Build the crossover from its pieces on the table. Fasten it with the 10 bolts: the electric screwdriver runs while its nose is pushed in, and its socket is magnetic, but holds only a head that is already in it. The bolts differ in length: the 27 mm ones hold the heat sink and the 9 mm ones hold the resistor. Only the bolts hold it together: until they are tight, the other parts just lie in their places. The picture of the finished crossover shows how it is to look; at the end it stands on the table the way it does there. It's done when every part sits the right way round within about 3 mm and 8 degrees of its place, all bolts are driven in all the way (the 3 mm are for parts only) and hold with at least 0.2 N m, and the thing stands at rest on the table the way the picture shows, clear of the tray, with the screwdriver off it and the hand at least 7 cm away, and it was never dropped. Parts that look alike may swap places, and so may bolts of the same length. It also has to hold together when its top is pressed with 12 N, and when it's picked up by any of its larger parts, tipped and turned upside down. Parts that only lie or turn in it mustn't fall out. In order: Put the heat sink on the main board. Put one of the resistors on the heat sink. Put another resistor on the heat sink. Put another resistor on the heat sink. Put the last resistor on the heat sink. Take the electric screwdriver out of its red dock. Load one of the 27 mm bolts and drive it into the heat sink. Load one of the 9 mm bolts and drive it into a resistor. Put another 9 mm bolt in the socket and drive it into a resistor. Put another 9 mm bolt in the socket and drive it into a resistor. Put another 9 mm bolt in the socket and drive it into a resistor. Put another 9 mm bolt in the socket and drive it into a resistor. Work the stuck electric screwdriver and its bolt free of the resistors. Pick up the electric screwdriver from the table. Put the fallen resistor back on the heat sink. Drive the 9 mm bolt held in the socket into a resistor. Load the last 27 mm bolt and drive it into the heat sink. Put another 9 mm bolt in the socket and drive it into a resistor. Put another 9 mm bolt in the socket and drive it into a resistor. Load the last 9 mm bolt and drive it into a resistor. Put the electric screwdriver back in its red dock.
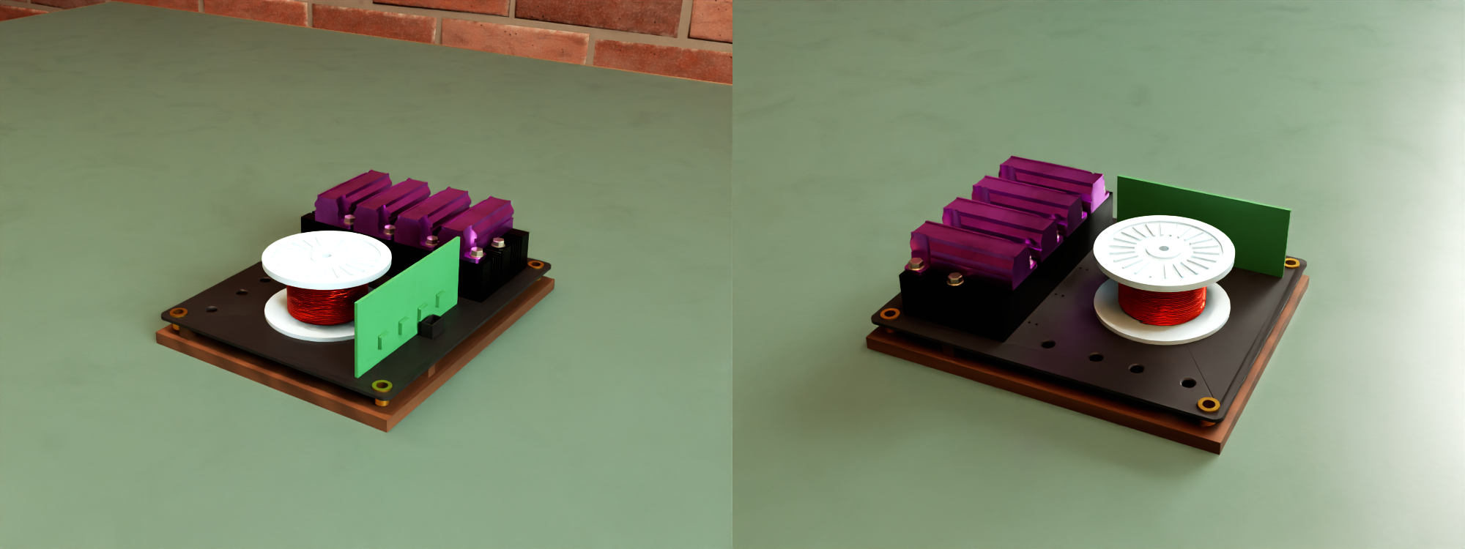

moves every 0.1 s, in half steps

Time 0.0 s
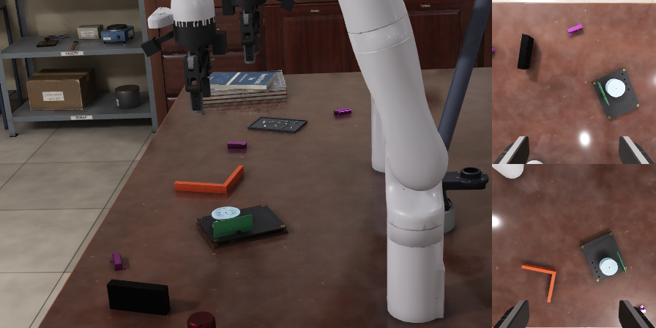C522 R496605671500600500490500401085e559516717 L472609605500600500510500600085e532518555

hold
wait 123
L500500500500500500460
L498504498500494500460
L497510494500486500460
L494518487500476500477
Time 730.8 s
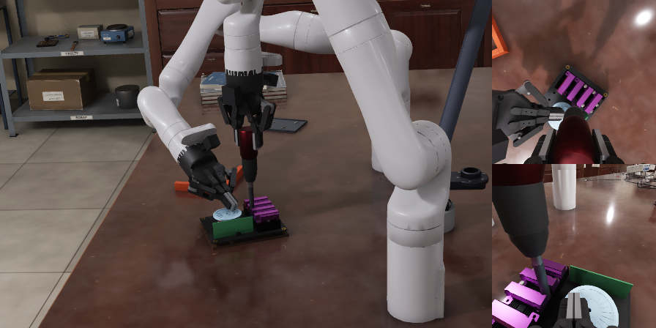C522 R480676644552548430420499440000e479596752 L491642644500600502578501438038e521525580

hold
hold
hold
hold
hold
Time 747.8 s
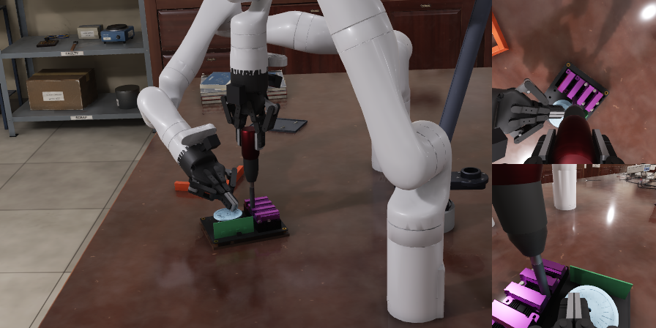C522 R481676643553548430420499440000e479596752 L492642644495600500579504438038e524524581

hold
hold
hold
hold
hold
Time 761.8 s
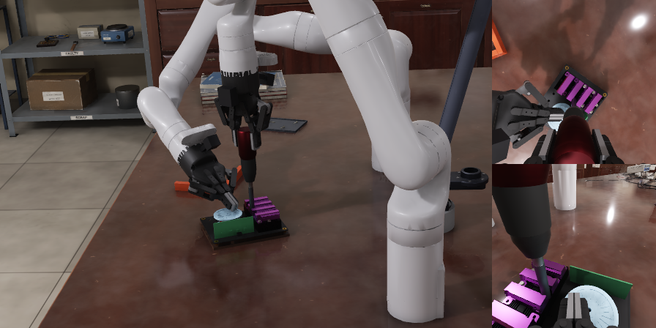C522 R481676643553548430420499440000e479596752 L490642644503600503578499437037e519526579

L491496497
L489498496503500495500
L485498494503500493500
L485498494503498491500
L485498494
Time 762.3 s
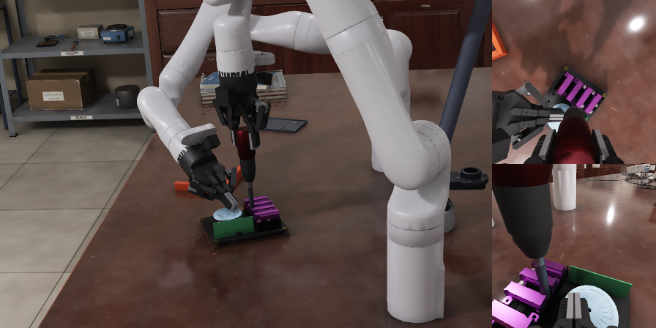C522 R481676643553548430420499440000e479596752 L490642643506600503578498437037e518526579

hold
hold
hold
hold
hold
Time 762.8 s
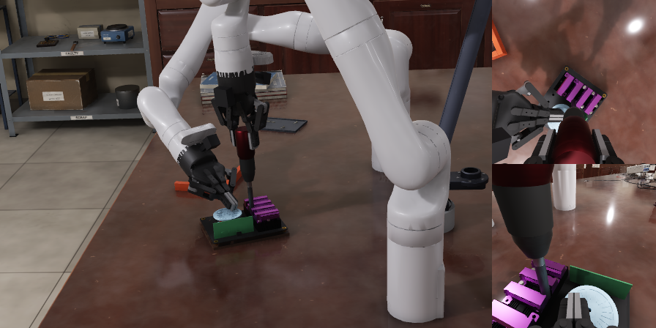C522 R480676643553548430420499440000e479596752 L490642643506600503578497437037e518526579

hold
hold
hold
hold
hold
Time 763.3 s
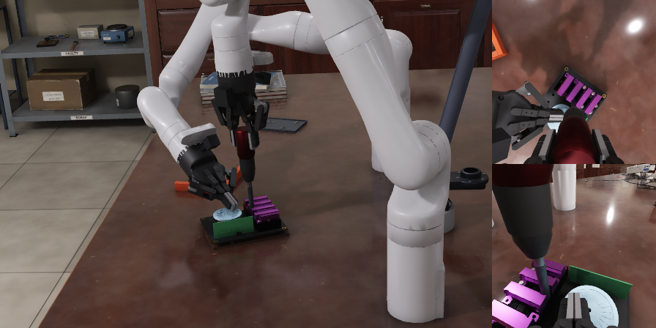C522 R480676643553548430420499440000e479596752 L490642643506600504578497437037e518526579

hold
hold
hold
hold
hold
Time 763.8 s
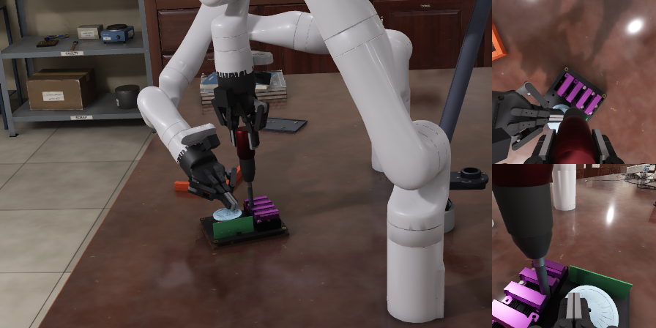C522 R480676643552548430420499440000e479596752 L490642643507600504578497437037e518526579

hold
hold
hold
hold
hold
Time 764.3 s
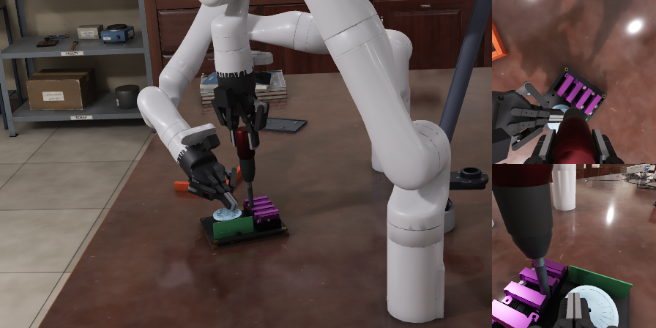C522 R480676643552548430420499440000e479596752 L490642643507600504578497437037e517526579

hold
L491498497500498500500
L494498499500498502500
L498496500499500504500
L498496500499500506500
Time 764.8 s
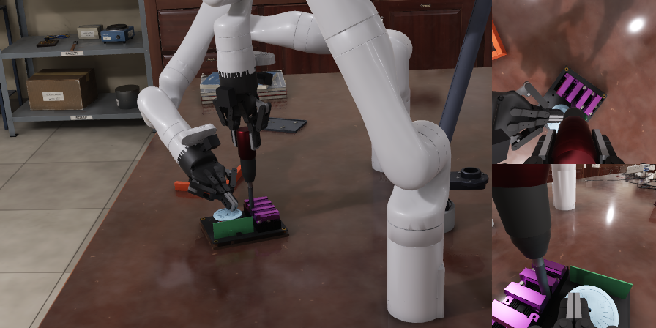C522 R481676643552548430420499440000e479596752 L490642644505600503578498437037e518526579

L500496500499500508500
L502496500499500508500
hold
L498496500499500506500
hold
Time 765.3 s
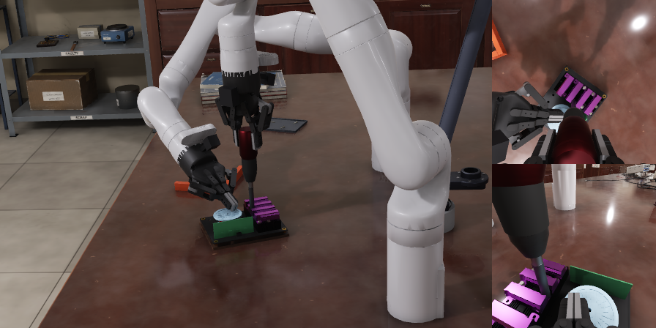C522 R481676643553548430420499440000e479596752 L491642644503600503578499438037e520526579

hold
hold
hold
hold
hold
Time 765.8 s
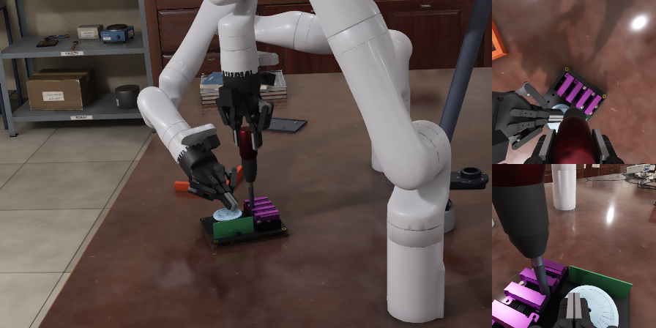C522 R481676643553548430420499440000e479596752 L491642644503600503578499438037e520526579

hold
hold
hold
hold
hold
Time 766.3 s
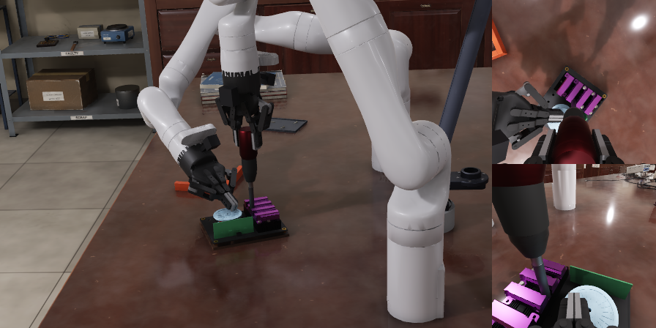C522 R481676643553548430420499440000e479596752 L491642644503600503578499438037e520526579

hold
hold
hold
hold
hold
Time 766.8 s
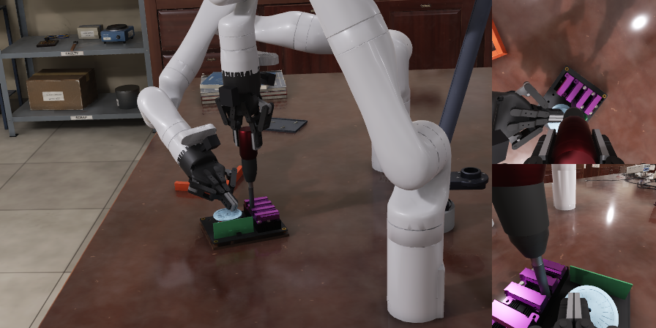C522 R481676643553548430420499440000e479596752 L491642644503600503578499438037e520526579

hold
hold
hold
hold
hold
